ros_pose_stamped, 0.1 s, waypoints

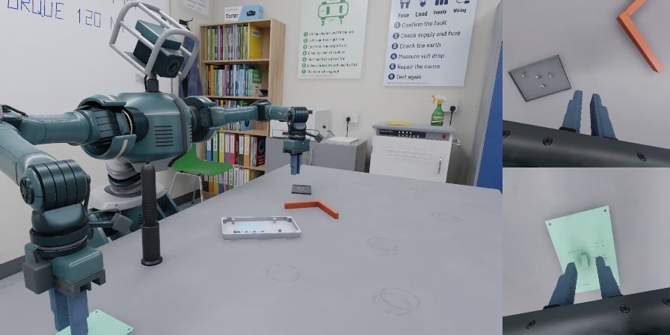R 435 -590 49, 0 0 -100, 100 -3 0, 28. L 424 317 101, 1 0 -100, -20 -98 0, 13. Base. Camera 856 -839 379, -46 86 -22, 88 48 2
right_pose: {position: {x: 0.4349, y: -0.5905, z: 0.0491}, orientation: {x: -0.718, y: -0.696, z: -0.002, w: 0.001}}
right_gripper: {position: 0.0283}
left_pose: {position: {x: 0.4238, y: 0.3174, z: 0.1007}, orientation: {x: 0.995, y: -0.101, z: 0.004, w: 0.001}}
left_gripper: {position: 0.0133}
base: {forward: 0.0000, left: 0.0000, turn_left: 0.000}

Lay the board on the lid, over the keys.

right_pose: {position: {x: 0.4344, y: -0.5903, z: 0.0495}, orientation: {x: -0.717, y: -0.697, z: -0.002, w: 0.001}}
left_pose: {position: {x: 0.4152, y: 0.3870, z: 0.1057}, orientation: {x: 0.984, y: -0.177, z: 0.001, w: 0.000}}
base: {forward: 0.0001, left: 0.0001, turn_left: 0.000}
